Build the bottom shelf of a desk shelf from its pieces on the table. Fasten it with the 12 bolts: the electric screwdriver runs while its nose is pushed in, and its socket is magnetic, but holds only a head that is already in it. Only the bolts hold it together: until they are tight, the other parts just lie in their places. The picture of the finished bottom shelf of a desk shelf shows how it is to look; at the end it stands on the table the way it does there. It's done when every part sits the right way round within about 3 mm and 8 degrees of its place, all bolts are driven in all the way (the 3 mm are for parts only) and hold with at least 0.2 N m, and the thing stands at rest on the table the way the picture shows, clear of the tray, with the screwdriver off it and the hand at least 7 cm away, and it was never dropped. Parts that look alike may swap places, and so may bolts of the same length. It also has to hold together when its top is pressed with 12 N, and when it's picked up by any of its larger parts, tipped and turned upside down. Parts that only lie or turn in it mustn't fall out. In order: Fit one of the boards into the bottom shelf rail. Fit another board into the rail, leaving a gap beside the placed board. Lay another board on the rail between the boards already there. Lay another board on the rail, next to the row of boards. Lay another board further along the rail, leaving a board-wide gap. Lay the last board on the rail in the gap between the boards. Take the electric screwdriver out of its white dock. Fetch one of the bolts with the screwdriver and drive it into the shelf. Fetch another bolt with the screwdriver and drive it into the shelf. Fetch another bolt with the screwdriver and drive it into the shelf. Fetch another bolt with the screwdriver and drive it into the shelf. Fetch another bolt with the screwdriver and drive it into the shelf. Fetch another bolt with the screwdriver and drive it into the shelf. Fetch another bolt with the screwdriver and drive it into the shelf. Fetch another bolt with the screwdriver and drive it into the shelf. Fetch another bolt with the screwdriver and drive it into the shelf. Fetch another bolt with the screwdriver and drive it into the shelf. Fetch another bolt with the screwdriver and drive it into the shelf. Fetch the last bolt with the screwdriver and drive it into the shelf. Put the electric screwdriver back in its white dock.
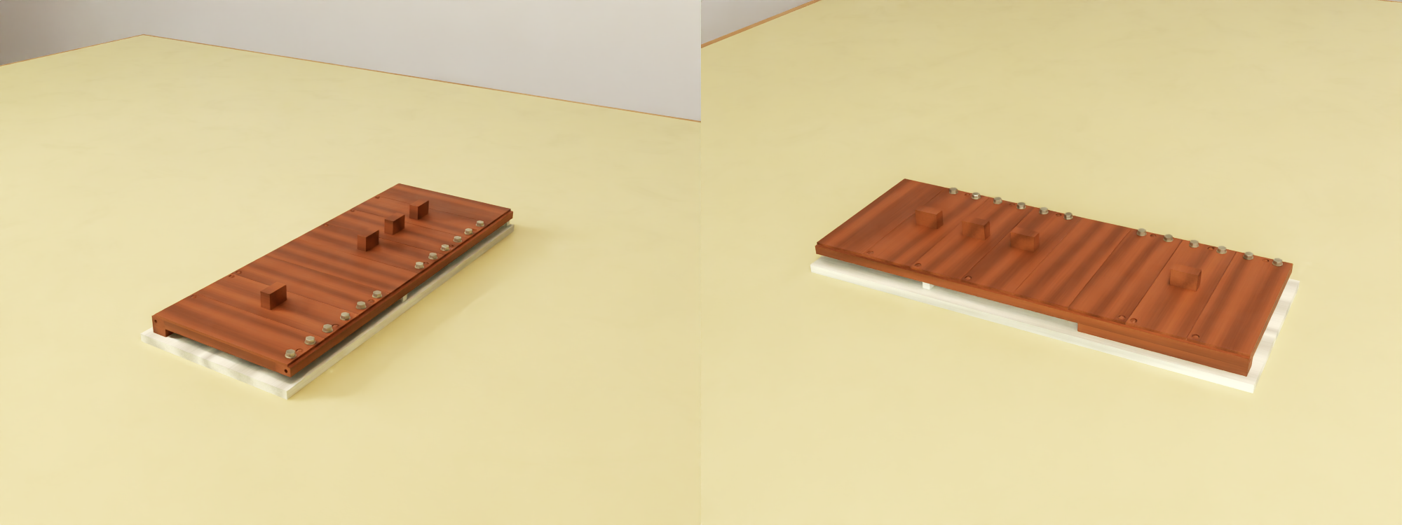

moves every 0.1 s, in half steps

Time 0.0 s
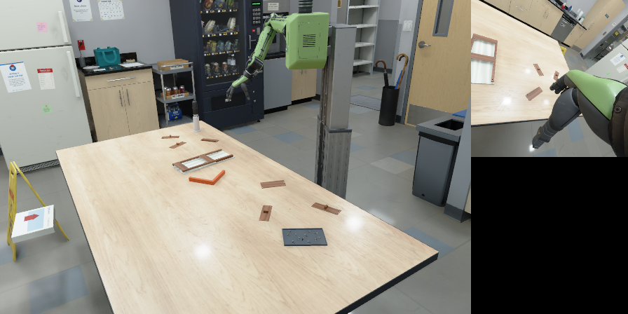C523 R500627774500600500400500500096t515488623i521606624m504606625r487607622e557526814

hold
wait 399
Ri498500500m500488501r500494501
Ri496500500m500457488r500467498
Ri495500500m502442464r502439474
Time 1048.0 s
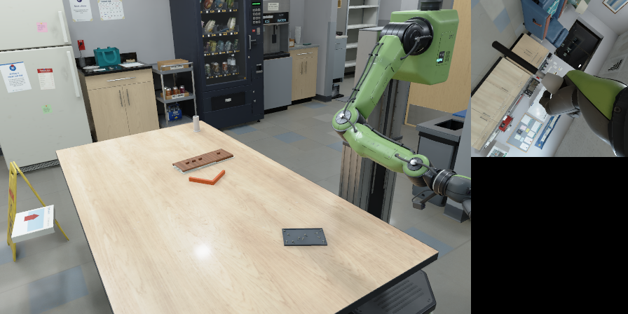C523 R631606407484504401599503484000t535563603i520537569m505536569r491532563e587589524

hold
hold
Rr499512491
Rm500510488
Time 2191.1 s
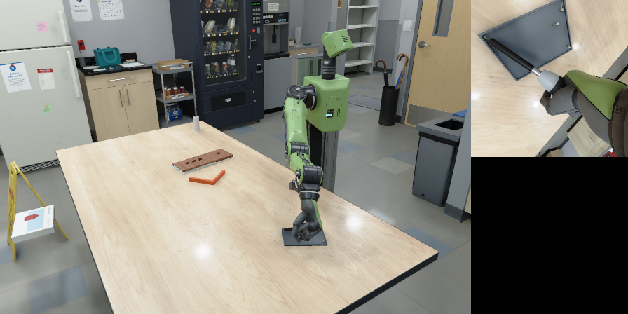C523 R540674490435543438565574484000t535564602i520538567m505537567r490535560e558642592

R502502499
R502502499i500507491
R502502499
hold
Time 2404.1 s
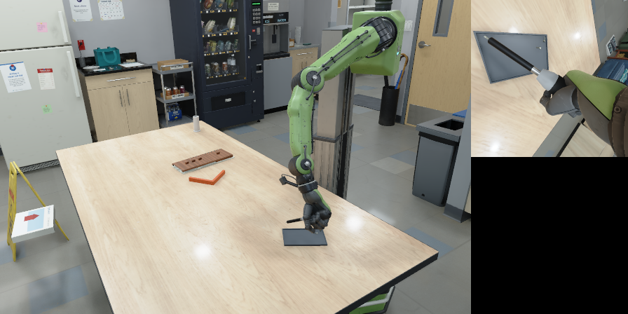C523 R554668490477565428578556526000t535564602i520538567m506537566r491535560e558561555

R537486463495494494500
R555484444489494493500r499509494
R565480434485494491500
R571476432484494489500
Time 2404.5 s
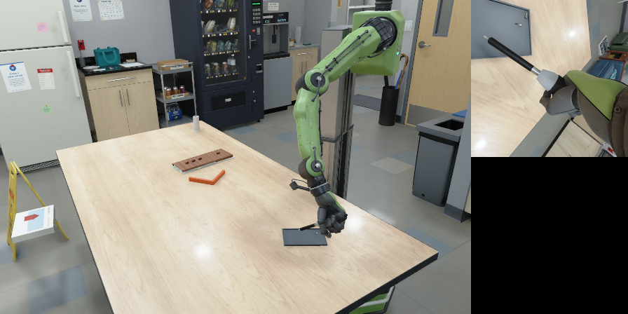C523 R567664477484560422581554525000t535564602i520538567m506537567r490535560e561562552

R571472435484494489500m499510493
R571468435484496489500
R571466435484496489500
R571464438484496489500
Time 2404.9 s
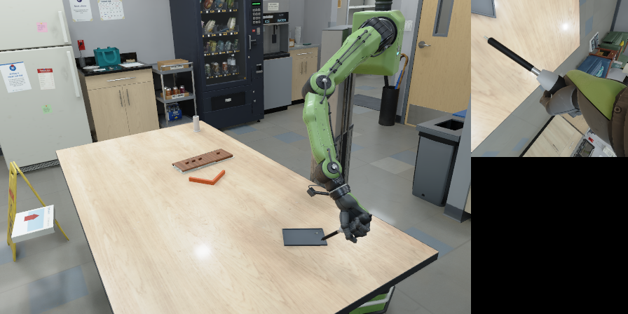C523 R580658465490552415584551522000t535564602i520538567m505537566r490535560e566565547

R572462439485498487500
R573458441485498487500
R573456444485498487500
R571454445485498487500
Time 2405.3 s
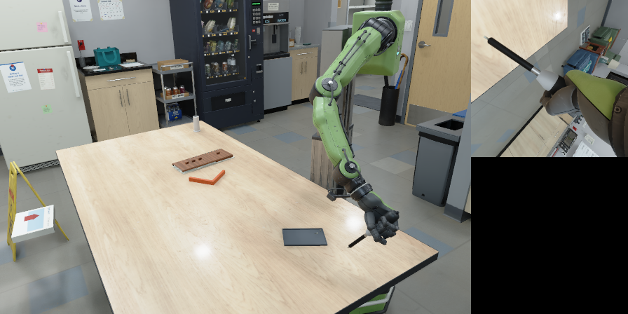C523 R597649450496542409588544517000t535564602i520538567m505537566r490535560e571567543

R571450445485498487500r499509493
R571448448485500487500m500510494
R571446448485500484500
R568444450485500484500
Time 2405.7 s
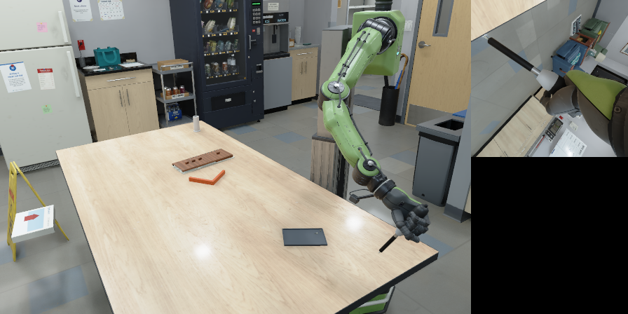C523 R612637439500531405593536512000t535564602i520538567m505537567r490535560e577570540

R566440451485500484500
R568438454485502484500
R568434457485502484500
R566432458486502483500m501510493
